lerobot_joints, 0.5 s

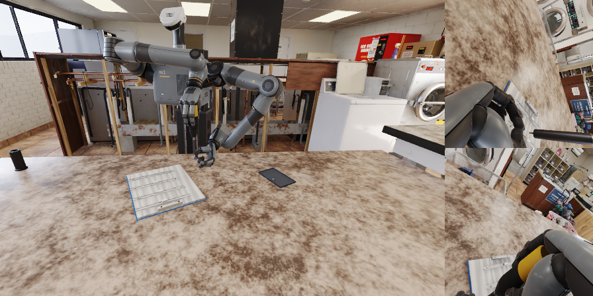R joints 107 11 -77 88 -114 91 -78, 408 215 1027, 4 2 -100, 100 -3 4, 27, tips 17 27 123, 26 71 124, 6 70 124, -14 42 56. L joints 42 81 -116 123 -62 -70 -99, 411 217 860, 79 -61 3, -51 -63 58, 0, tips 18 -40 107, 24 -49 108, 6 -44 70, -13 -41 62. Torso joints 645. Base. Camera 1150 526 1245, -90 -23 -38, -26 97 2
{"right_j1.pos": 107.0, "right_j2.pos": 11.3, "right_j3.pos": -76.9, "right_j4.pos": 88.4, "right_j5.pos": -114.2, "right_j6.pos": 90.6, "right_j7.pos": -78.1, "right_grip.pos": 28, "right_thumb_x.pos": 17.0, "right_thumb_y.pos": 26.9, "right_thumb_z.pos": 123.1, "right_index_x.pos": 25.7, "right_index_y.pos": 70.5, "right_index_z.pos": 124.5, "right_middle_x.pos": 5.6, "right_middle_y.pos": 69.6, "right_middle_z.pos": 123.8, "right_ring_x.pos": -13.5, "right_ring_y.pos": 42.4, "right_ring_z.pos": 56.4, "left_j1.pos": 41.8, "left_j2.pos": 81.4, "left_j3.pos": -116.0, "left_j4.pos": 122.8, "left_j5.pos": -62.3, "left_j6.pos": -69.9, "left_j7.pos": -99.1, "left_grip.pos": 0, "left_thumb_x.pos": 17.6, "left_thumb_y.pos": -40.0, "left_thumb_z.pos": 107.1, "left_index_x.pos": 24.1, "left_index_y.pos": -49.2, "left_index_z.pos": 108.3, "left_middle_x.pos": 5.6, "left_middle_y.pos": -43.7, "left_middle_z.pos": 70.0, "left_ring_x.pos": -13.3, "left_ring_y.pos": -41.1, "left_ring_z.pos": 62.0, "t1.pos": 644.7, "forward.pos": 0.0, "left.pos": 0.0, "turn_left.pos": 0.0}

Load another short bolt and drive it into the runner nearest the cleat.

{"right_j1.pos": 107.0, "right_j2.pos": 11.7, "right_j3.pos": -76.8, "right_j4.pos": 88.7, "right_j5.pos": -114.2, "right_j6.pos": 90.6, "right_j7.pos": -78.1, "right_grip.pos": 12, "right_thumb_x.pos": 21.5, "right_thumb_y.pos": 60.7, "right_thumb_z.pos": 109.1, "right_index_x.pos": 25.7, "right_index_y.pos": 53.5, "right_index_z.pos": 119.6, "right_middle_x.pos": 4.6, "right_middle_y.pos": 53.6, "right_middle_z.pos": 117.8, "right_ring_x.pos": -13.4, "right_ring_y.pos": 42.5, "right_ring_z.pos": 56.3, "left_j1.pos": 41.8, "left_j2.pos": 81.4, "left_j3.pos": -116.0, "left_j4.pos": 122.9, "left_j5.pos": -62.3, "left_j6.pos": -70.0, "left_j7.pos": -99.1, "left_grip.pos": 0, "left_thumb_x.pos": 18.3, "left_thumb_y.pos": -41.7, "left_thumb_z.pos": 106.1, "left_index_x.pos": 24.2, "left_index_y.pos": -48.1, "left_index_z.pos": 107.7, "left_middle_x.pos": 5.6, "left_middle_y.pos": -43.7, "left_middle_z.pos": 70.7, "left_ring_x.pos": -13.3, "left_ring_y.pos": -41.1, "left_ring_z.pos": 61.9, "t1.pos": 644.8, "forward.pos": 0.0, "left.pos": 0.0, "turn_left.pos": 0.0}
